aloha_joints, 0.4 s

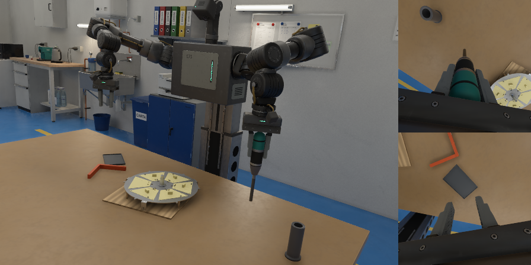R joints 116 45 -116 125 -74 11 -40, 440 -300 1048, 0 0 -100, 47 -88 0, 40. L joints 124 56 -137 85 -73 19 -34, 508 540 1047, 1 0 -100, 52 -86 1, 36. Torso joints 789. Base. Camera 1362 953 1353, -77 -58 -26, -61 79 7
[2.158, 0.985, -2.392, 1.492, -1.276, 0.338, -0.599, 0.32, 2.031, 0.777, -2.026, 2.180, -1.284, 0.191, -0.703, 0.37, 0.789, 0.000, 0.000, 0.000]

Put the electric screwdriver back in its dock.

[2.134, 0.984, -2.480, 1.120, -1.314, 0.452, -1.039, 0.00, 2.030, 0.778, -2.027, 2.180, -1.284, 0.189, -0.704, 0.37, 0.789, 0.000, 0.000, 0.000]
